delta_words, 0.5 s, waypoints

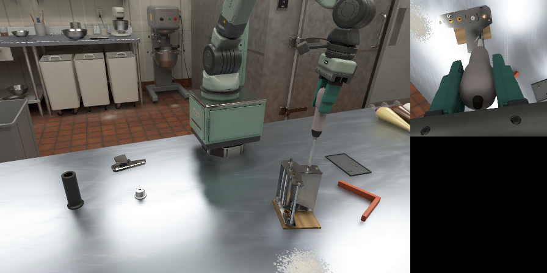R 305 240 678, -13 99 0, -3 0 100, 35. Camera 579, 1 44 90, 100 -1 0

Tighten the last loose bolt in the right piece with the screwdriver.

R left 1 down 4 away 1 tipaway 0 close 35
